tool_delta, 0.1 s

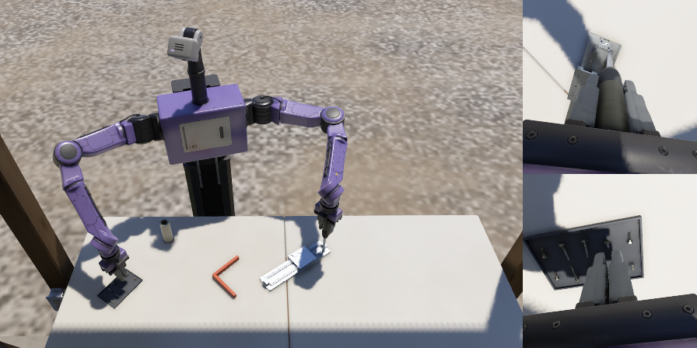R -562 1445 930, 7 100 -5, 55 0 84, 8. L 230 1322 1057, 1 100 1, 72 0 -69, 29. Base. Camera 1486, -1 70 72, 100 2 0

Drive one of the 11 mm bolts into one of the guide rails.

R500500500500500500501 L501500505500500500471
